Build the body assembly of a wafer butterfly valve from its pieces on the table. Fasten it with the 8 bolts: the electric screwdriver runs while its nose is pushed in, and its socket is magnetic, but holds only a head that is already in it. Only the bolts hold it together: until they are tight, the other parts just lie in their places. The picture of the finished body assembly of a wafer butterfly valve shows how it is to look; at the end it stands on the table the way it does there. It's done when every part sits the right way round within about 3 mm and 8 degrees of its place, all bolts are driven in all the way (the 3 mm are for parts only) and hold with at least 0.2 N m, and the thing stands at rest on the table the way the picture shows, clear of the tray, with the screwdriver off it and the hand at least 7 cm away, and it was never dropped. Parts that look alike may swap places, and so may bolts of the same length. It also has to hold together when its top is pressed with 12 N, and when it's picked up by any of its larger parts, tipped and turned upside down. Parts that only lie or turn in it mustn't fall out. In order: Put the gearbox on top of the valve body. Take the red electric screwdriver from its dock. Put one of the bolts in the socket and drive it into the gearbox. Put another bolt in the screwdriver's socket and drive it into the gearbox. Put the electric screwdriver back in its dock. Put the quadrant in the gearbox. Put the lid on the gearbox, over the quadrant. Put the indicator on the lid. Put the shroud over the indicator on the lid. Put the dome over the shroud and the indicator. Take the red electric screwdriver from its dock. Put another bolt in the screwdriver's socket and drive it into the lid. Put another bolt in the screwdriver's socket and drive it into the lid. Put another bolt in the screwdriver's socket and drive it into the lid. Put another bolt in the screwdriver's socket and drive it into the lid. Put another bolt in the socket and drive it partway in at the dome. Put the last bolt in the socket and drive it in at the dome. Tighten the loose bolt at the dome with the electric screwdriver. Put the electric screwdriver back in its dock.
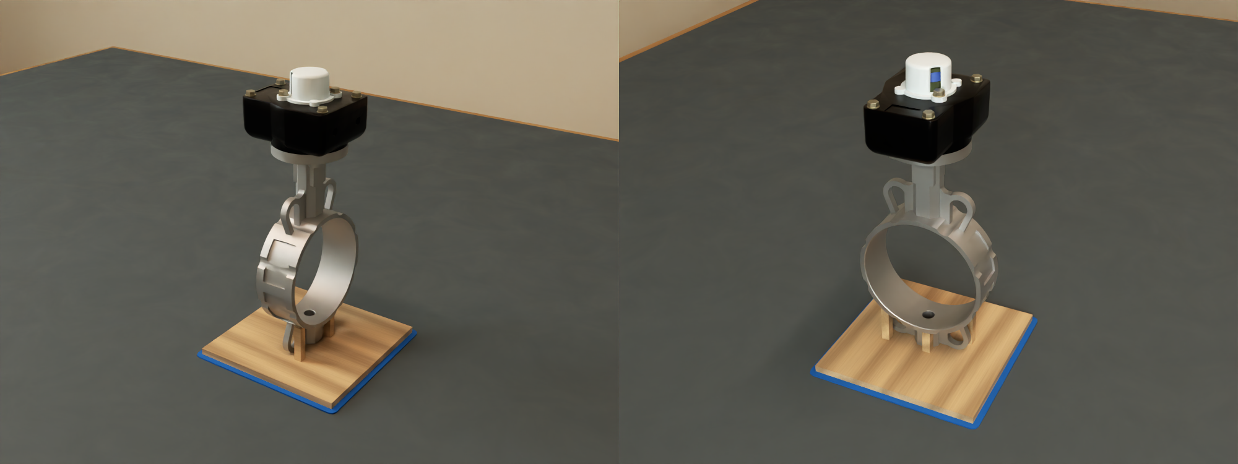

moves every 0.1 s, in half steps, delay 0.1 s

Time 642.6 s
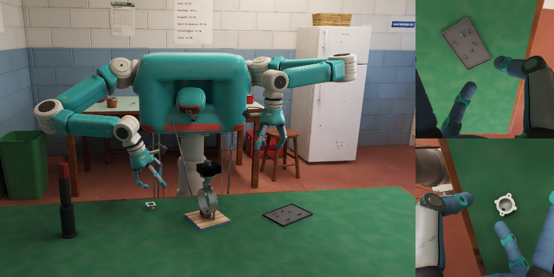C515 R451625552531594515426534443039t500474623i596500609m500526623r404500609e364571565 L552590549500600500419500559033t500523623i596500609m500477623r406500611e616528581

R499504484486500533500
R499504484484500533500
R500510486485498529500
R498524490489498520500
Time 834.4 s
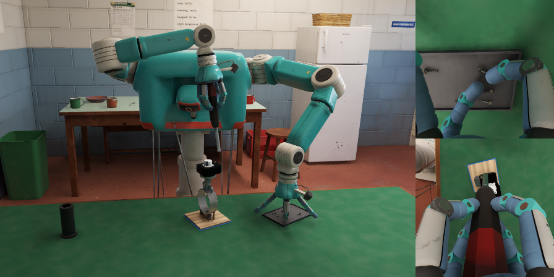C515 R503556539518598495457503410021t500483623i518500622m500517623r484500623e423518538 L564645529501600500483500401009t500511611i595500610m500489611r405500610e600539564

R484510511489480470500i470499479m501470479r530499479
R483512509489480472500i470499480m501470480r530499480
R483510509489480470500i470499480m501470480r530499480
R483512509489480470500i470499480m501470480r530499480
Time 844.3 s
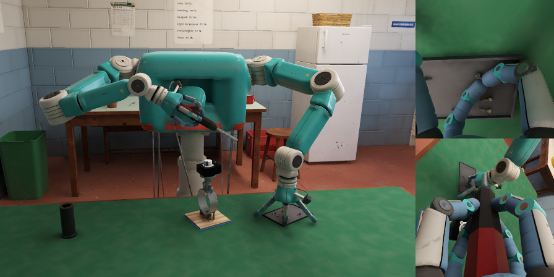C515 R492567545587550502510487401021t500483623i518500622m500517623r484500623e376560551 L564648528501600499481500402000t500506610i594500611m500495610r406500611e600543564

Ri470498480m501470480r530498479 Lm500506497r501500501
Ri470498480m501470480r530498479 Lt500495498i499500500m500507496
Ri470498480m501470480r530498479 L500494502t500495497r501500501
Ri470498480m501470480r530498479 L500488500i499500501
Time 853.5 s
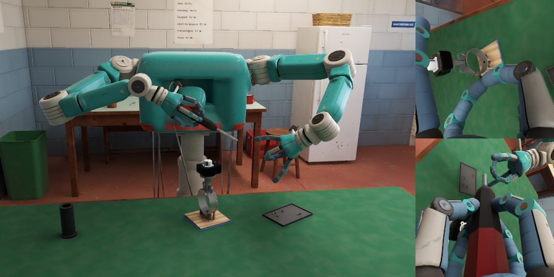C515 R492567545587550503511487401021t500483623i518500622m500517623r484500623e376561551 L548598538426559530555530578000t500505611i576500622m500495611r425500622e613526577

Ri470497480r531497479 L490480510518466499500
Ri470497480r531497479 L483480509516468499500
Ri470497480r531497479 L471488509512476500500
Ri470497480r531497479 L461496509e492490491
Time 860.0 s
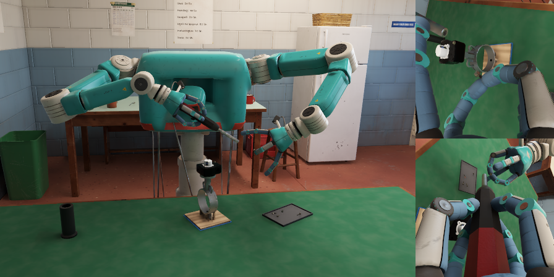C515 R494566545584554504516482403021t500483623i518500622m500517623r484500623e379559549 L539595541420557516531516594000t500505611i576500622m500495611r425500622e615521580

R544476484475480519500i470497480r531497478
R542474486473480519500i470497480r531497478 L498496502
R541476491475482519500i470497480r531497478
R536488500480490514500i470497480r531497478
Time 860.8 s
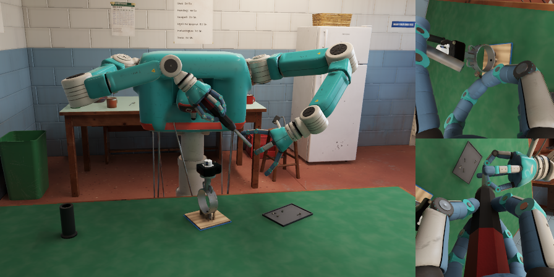C515 R508563541571570500538462415021t500483623i518500622m500517623r484500623e400544538 L539595541420557516531516594000t500505611i576500622m500495611r425500622e615521580

Ri470497480r531497478
Ri470497480r531497478
Ri470497480r531497478
Ri470497480r531497478
Ri470497480r531497478
Ri470497480r531497478
Ri470497480r531497478
Ri470497480r531497478
Ri470497480r531497478
Ri470497480r531497478
Ri470497480r531497478
Ri470497480r531497478
Ri470497480r531497478
Ri470497480r531497478
Ri470497480r531497478
Ri470497480r531497478
Ri470497479r531497478
Ri470497479r531497478
Ri470497480r531497478
Ri470497480r531497478
Ri470497480r531497478
Ri470497479r531497478
Ri470497479r531497478
Ri470497479r531497478
Ri470497480r531497478
Ri470497480r531497478
Ri470497479r531497478
Ri470497479r531497478
Ri470497479r531497478
Ri470497480r531497478
Ri470497480r531497478
Ri470497480r531497478
Ri470497480r531497478
Ri470497480r531497478
Ri470497480r531497478
Ri470497480r531497478
Ri470497480r531497478
Ri470497480r531497478
Ri470497480r531497478
Ri470497480r531497478
Ri470497480r531497478
Ri470497480r531497478 L498492502
Ri470496480r531497478 L496490501
Ri470496480r531497478 L494488501
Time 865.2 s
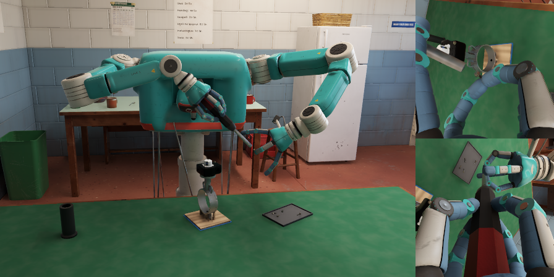C515 R508563541571570500537462415021t500483623i518500622m500517623r484500623e400544538 L539594541420557516531516594000t500505611i576500622m500495611r425500622e615520580

Ri470496480r531497478 L492488503
Ri470496480r531497478 L492486503
Ri470496480r531497478 L492488501
Ri470496480r531497478
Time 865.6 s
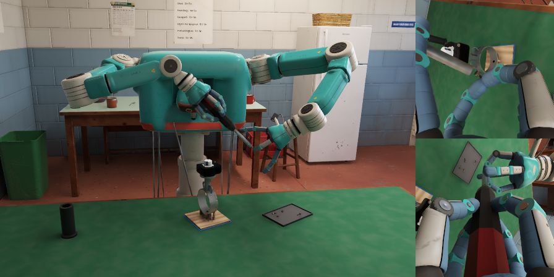C515 R508563541571570500537462415021t500483623i518500622m500517623r484500623e400544538 L537592541420557516531516594000t500505611i576500622m500495611r425500622e614519580

Ri470496480r531497478
Ri470496480r531497478 L498494502
Ri470496480r531497478
Ri470496480r531497478 L498494502
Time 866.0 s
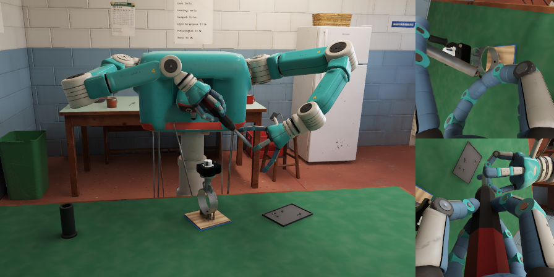C515 R508563541571570500537462415021t500483623i518500622m500517623r484500623e400544538 L537592541420557516531516594000t500505611i576500622m500495611r425500622e614519580

Ri470496480r531497478 L496494503
Ri470496480r531497478
Ri470496480r531496478 L500496502
Ri470496480r531496478
Ri470496480r531496478
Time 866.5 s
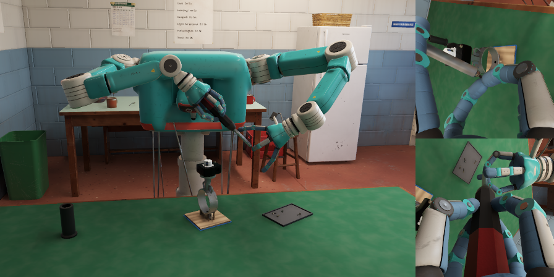C515 R508563541572570500537462415021t500483623i518500622m500517623r484500623e400544538 L537592541420557516531516594000t500505611i576500622m500495611r425500622e614519580

Ri470496480r531496478
Ri470496480m500471481r531496478
Ri470496480r531496478
Ri470496480r531496478
Ri470496480r531496478
Ri470496480r531496478
Ri470496480r531496478
Ri470496480r531496478
Ri470496480r531496478
Ri470496480r531496478
Ri470496480r531496478
Ri470496480r531496478
Ri470496480r531496478
Ri470496480r531496478
Ri470496480r531496478 Lm500515486
Ri470496480r531496478
Ri470496480r531496478
Ri470496480r531496478
Ri470496480r531496478
Ri470496480r531496478
Ri470496480r531496478
Ri470496480r531496478
Ri470496480r531496478
Ri470496480r531496478
Ri470496480r531496478
Ri470496480r531496478
Ri470496480r531496478
Ri470496480r531496478
Ri470496480r531496478
Ri470496480r531496478
Ri470496480r531496478
Ri470496480r531496478
Ri470496480r531496478
Ri470496480r531496478
Ri470496480r531496478
Ri470496480r531496478
Ri470496480r531496478
Ri470496480r531496478
Ri470496480r531496478
Ri470496480r531496478
Rt500521487i470496480r531496478
Ri470496480r531496478
Ri470496480r531496478
Ri470496480r531496478
Ri470496480r531496478
Ri470496480r531496478 L498498502500500498500
Ri470496480r531496478 L498498502503498493500
Ri470496480r531496478 L500496502504496487500
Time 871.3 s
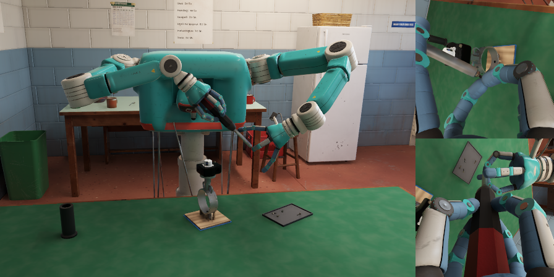C515 R508563541572570500537462415021t500483623i518500622m500517623r484500623e400544538 L537592541420558516531516594000t500505611i576500622m500495611r425500622e614519580

Ri470496480r531496478 L500494502503496483500
Ri470496480r531496478 L498494502503496483500
Ri470496480r531496478 L498494502505496483500
Ri470496480r531496478 L500494502503496485500
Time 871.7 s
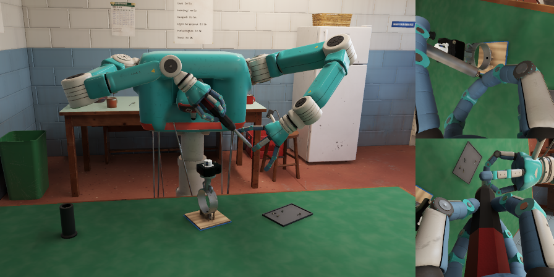C515 R508563541571570500537462415021t500483623i518500623m500517623r484500623e400544538 L537592541428567516529508595000t500505611i576500622m500495611r425500622e611512578

Ri470496480r531496478 L500494502502496489500
Ri470496480r531496478
Ri470496480r531496478 L498496502
Ri470496480r531496478
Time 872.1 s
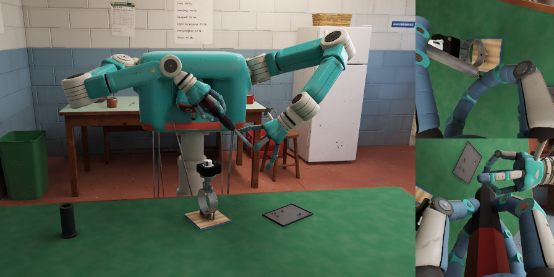C515 R508563541571570500537462415021t500483623i518500622m500517623r484500623e400544538 L537592541431571515527506596000t500505611i576500622m500495611r425500622e610510578

Rt500521488i470496480r531496478 L498494502
Ri470496480r531496478
Ri470496480r531496478 L498494502
Ri470496480r531496478
Ri470496480r531496478
Ri470496480r531496478 L500496502
Ri470496480r531496478
Ri470496480r531496478
Ri470496480r531496478
Ri470496480r531496478
Ri470496480r531496478
Ri470496480r531496478
Ri470496480r531496478
Ri470496480r531496478
Ri470496480r531496478
Ri470496480r531496478
Ri470496480r531496478
Ri470496480r531496478
Ri470496480r531496478
Ri470496480r531496478
Ri470496480r531496478
Ri470496480r531496478
Ri470496480r531496478
Ri470496480r531496478
Ri470496480r531496478
Ri470496480r531496478
Ri470496480r531496478
Ri470496480r531496478
Ri470496480r531496478
Ri470496480r531496478
Ri470496480r531496478
Ri470496480r531496478
Ri470496480r531496478
Ri470496480r531496478
Ri470496480r531496478
Ri470496480r531496478
Ri470496480r531496478
Ri470496480r531496478
Ri470496480r531496478
Ri470496480r531496478
Ri470496480r531496478
Ri470496480r531496478
Ri470496480r531496478
Ri470496480r531496478
Ri470496480r531496478
Ri470496480r531496478
Ri470496480r531496478
Ri470496480r531496478
Ri470496480r531496478 L498496500
R498496502492492499500i470496480r531496478
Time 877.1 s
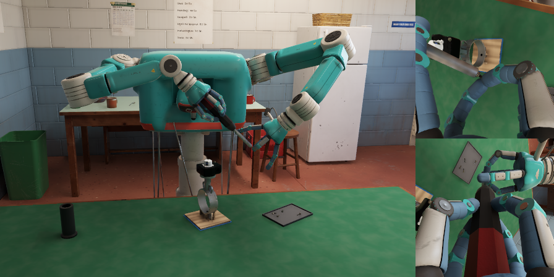C515 R508563541572570500537462415021t500483623i518500622m500517623r484500623e400544538 L537592541431571515528506596000t500505611i576500622m500495611r425500622e610510578

R498496502484484499500i470496480r531496478
R498494502492492499500i470496479r531496477
R501494504506506501500i470496480r531496478
R500496502514514500500t500521487i470496480r531496478
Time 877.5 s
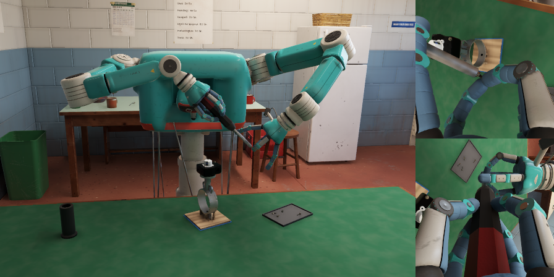C515 R508563541572570501542457420021t500483623i518500622m500517623r484500623e400544538 L537592541431571515528506596000t500505611i576500622m500495611r425500622e610510578

R500496502516516499500i470496480r531496478
R500496502516518499500i470496480r531496478
R500496502514516500500i470496480r531496478
R500496502504502499500t500521488i470496480r531496478
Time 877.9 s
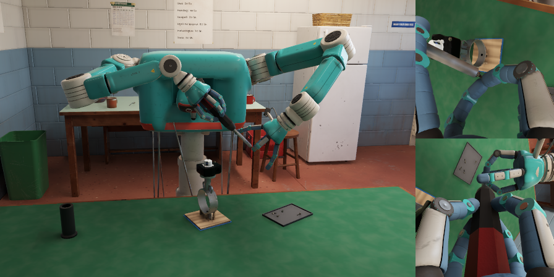C515 R508563541572570500531468411021t500483623i518500622m500517623r484500623e400545538 L537592541431571516528506596000t500505611i576500622m500495611r425500622e610510578

R500496502492490499500i470496480r531496478
R500496502494496501500i470496480r531496478
R501496504506508501500i470496480r531496478
R501496504514514500500i470496480r531496478
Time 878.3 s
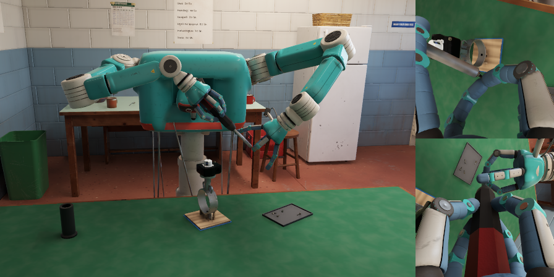C515 R508563541572570500533466412021t500483623i518500622m500517623r484500623e400544538 L537592541431571515528506596000t500505611i576500622m500495611r425500622e610510578

R501496504516516499500i470496480r531496478
R500494502516516499500i470496480r531496478
R500494502516516499500i470496480r531496478
R500494502518516499500t500521487i470496480r531496478
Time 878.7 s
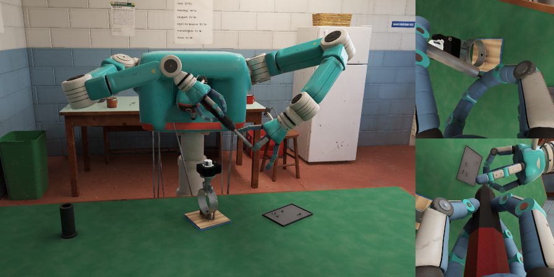C515 R508563541572570500521478405021t500483623i518500623m500517623r484500623e401545538 L537592541431571515528506596000t500505611i576500622m500495611r425500622e610510578

R498494502516516499500i470496480r531496478
R498494502506508501500i470496480r531496478
R498494502496496501500i470496480r531496478 Lt500494496
R500496502494494499500i470496480r531496478
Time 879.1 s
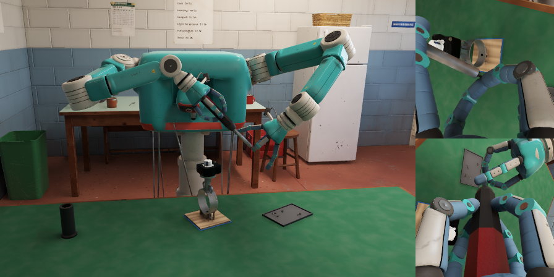C515 R508563541571570500513486402021t500483623i518500623m500517623r484500623e401546538 L537591541431571516528506596000t500505611i576500622m500495611r425500622e610510578

R498496502i470496480r531496478
Ri470496480r531496478
Ri470496480r531496478
R500494502i470496480r531496478
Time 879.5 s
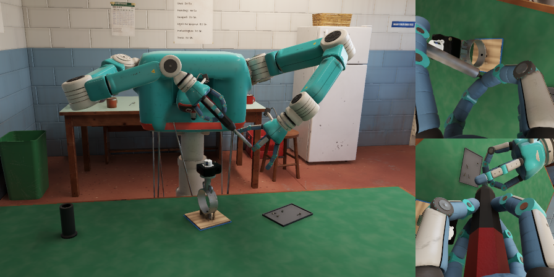C515 R508563541572570500516484403021t500483623i518500623m500517623r484500623e401546538 L537592541431571516528506596000t500505611i576500622m500495611r425500622e610510578

Ri470496480r531496478
Ri470496480r531496478
Ri470496480r531496478
Ri470496480r531496478
Ri470496480r531496478
Ri470496480r531496478
Ri470496480r531496478
Ri470496480r531496478
Ri470496480r531496478
Rt500521488i470496480r531496478
Ri470496480r531496478
Ri470496480r531496478
Ri470496479r531496478
Rt500521487i470496479r531496478
Ri470496479r531496478
Ri470496479r531496478
Ri470496479r531496478
Ri470496479r531496478
Ri470496479r531496478
Ri470496479r531496478 Lm500515485
Ri470496479r531496478
Ri470496479r531496478
Ri470496479r531496478
Ri470496479r531496478
Ri470496479r531496478
Ri470496479r531496478
Ri470496479r531496478
Ri470496479r531496478
Ri470496479r531496478
Ri470496479r531496478
Ri470496479r531496478
Ri470496479r531496478
Ri470496479r531496478
Ri470496479r531496478
Ri470496479r531496478
Ri470496479r531496478
Ri470496479r531496478 L498496502
Ri470496479r531496478
Rt500521488i470496479r531496478 L498494502
Ri470496479r531496478
Ri470496479r531496478 L500496502
Ri470496479r531496478
Ri470496479r531496478
Ri470496479r531496478
Ri470496479r531496478
Ri470496479r531496478
Ri470496479r531496478
Ri470496479r531496478
Ri470496479r531496478
Ri470496479r531496478
Ri470496479r531496478
Ri470496479r531496478
Ri470496479r531496478
Ri470496479r531496478
Ri470496479r531496478
Ri470496479r531496478
Ri470496479r531496478
Ri470496479r531496478
Ri470496479r531496478
Ri470496479r531496478
Ri470496479r531496478
Ri470496479r531496478
Ri470496479r531496478
Ri470496479r531496478
Ri470496479r531496478
Ri470496479r531496478
Ri470496479r531496478
Ri470496479r531496478
Ri470496479r531496478
Ri470496479r531496478
Ri470496479r531496478
Ri470496479r531496478
Ri470496479r531496478
Ri470496479r531496478
Ri470496479r531496478
Ri470496479r531496478 Lt500494497
Ri470496479r531496478
Ri470496479r531496478
Ri470496479r531496478 L498496502
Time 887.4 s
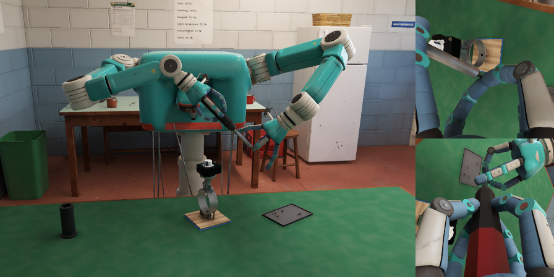C515 R508563541572570500516484403021t500483623i518500622m500517623r484500623e401546538 L537591541431571515527506596000t500505611i576500622m500495611r425500622e610510578

Ri470496479r531496478 Lm500516484
R498496502506506499500i470496479r531496478 L498494502
R498496502514514500500i470496479r531496478
R500496502518518499500i470496479r531496478
R501496504518518499500i470496479r531496478 Lt500494496
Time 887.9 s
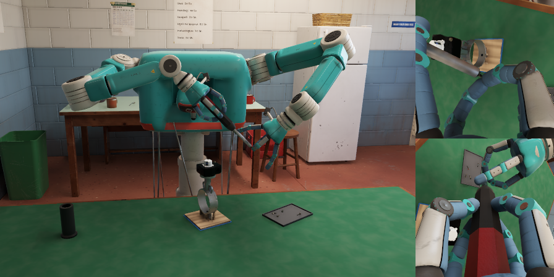C515 R508563541572570500508492401021t500483623i518500622m500517623r484500623e401547538 L536591541431571516528506596000t500505612i576500622m500497610r425500622e609510578

R501496504518520501500t500522487i470496479r531496478 L500498500t500491492m500511491
R498496502518518501500i470496479r531496478
Ri470496479r531496478 L500496502
R498494500498498498500t500521487i470496479r531496478 L498496502t500493494
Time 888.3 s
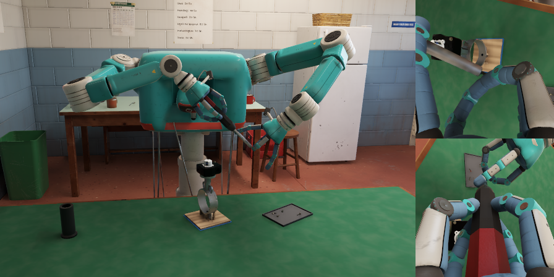C515 R508563542571570499496503400021t500483623i518500622m500517623r484500623e401547538 L536591540431571515528506596000t500504610i576500622m500497610r425500622e609510578

R498492502494494499500i470496479r531496478
Ri470496479r531496478
Ri470496479r531496478
R500496502t500521488i470496479r531496478
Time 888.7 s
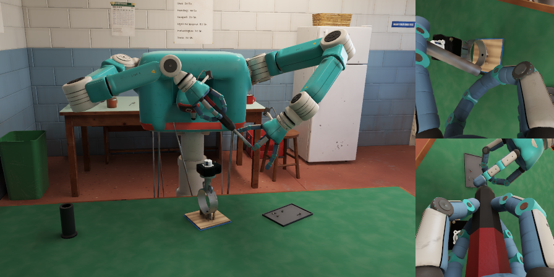C515 R508563542572570500499501400021t500483623i518500622m500517623r484500623e401547538 L536591540431571515528506596000t500504610i576500622m500497610r425500622e609510578

Ri470496479r531496478
Ri470496479r531496478
Ri470496479r531496478
Ri470496479r531496478
Ri470496479r531496478
Ri470496479r531496478
Ri470496479r531496478
Ri470496479r531496478
Ri470496479r531496478
Ri470496479r531496478
Ri470496479r531496478
Ri470496479r531496478
Ri470496479r531496478
Ri470496479r531496478
Ri470496479r531496478
Ri470496479r531496478
Ri470496479r531496478
Ri470496479r531496478
Ri470496479r531496478
Ri470496479r531496478
Ri470496479r531496478
Ri470496479r531496478
Ri470496479r531496478
Ri470496479r531496478
Ri470496479r531496478
Ri470496479r531496478
Ri470496479r531496478
Ri470496479r531496478
Ri470496479r530496478
Ri470496479r530496478
Ri470496479r531496478
Ri470496479r530496478
Ri470496479r530496478
Ri470496479r530496478
Ri470496479r530496478
Ri470496479r530496478 L499498504
Ri470496479r530496478
Ri470496479r530496478 L501498504
Ri470496479r530496479
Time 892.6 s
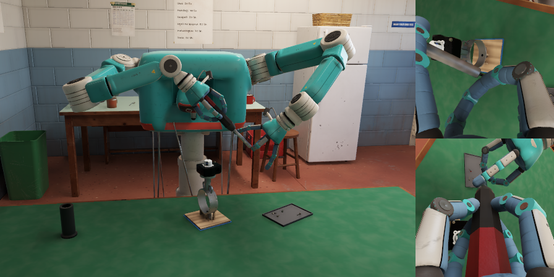C515 R508563541572570500499501400021t500483623i518500622m500517623r484500623e401547538 L536592541431571515528506596000t500504610i576500622m500497610r425500622e609510578

Ri470496479r530496479
Ri470496479r530496479 L498496502
Ri470496479r530496479
Ri470496479r530496479
Ri470496479r530496479 L498494502
Ri470496479r530496479
Ri470496479r530496479
Ri470496479r530496479 L498496502
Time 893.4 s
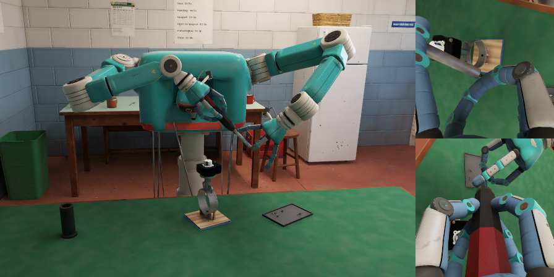C515 R508563541572570500499501400021t500483623i518500623m500517623r484500623e401547538 L536591541431571515528506596000t500504610i576500622m500497610r425500622e609510578

Ri470496479r530496479
Ri470496479r530496479
Ri470496479r530496479
Ri470496479r530496479
Ri470496479r530496479
Ri470496479r530496479
Ri470496479r530496479
Ri470496479r530496479
Ri470496479r530496479
Ri470496479r530496479
Ri470496479r530496479
Ri470496479r530496479
Ri470496479r530496479
Ri470496479r530496479
Ri470496479r530496479
Ri470496479r530495479
Ri470496479r530495479
Ri470496479r530495479
Ri470496479r530495479
Ri470496479r530495479
Ri470496479r530495479
Ri470496479r530495479
Ri470496479r530495479
Ri470496479r530495479
Ri470496479r530495479
Ri470496479r530495479
Ri470495479r530495479
Ri470495479r530495479
Ri470495479r530495479
Ri470495479r530495479
Ri470495479r530495479
Ri470495479r530495479
Ri470495479r530495480
Ri470495479r530495480
Ri470495479r530495480
Ri470495479r530495479
Ri470495479r530495479
Ri470495479r530495479
Ri470495479r530495480
Ri470495479r530495480
R498494502504504499500i470495479r530495480
R500494502510510498500i470495479r530495480
R500494502514516500500i470495479r530495480
R500494502516518499500i470495479r530495480
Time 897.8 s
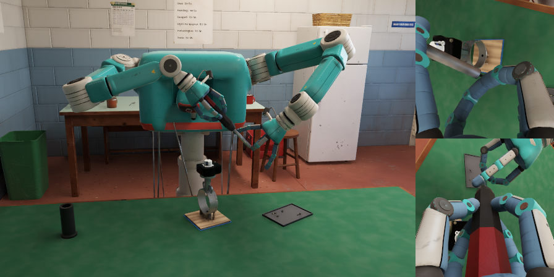C515 R508563541572570500495504400021t500483623i518500623m500517623r484500623e401547538 L536591541431571515528506596000t500504610i576500622m500497610r425500622e609510578

R500494502516516499500i470495479r530495480
R500496502516516499500i469495479r530495480
R500496502516518499500i469495479r530495480
R501494504514518500500i469495479r530495480
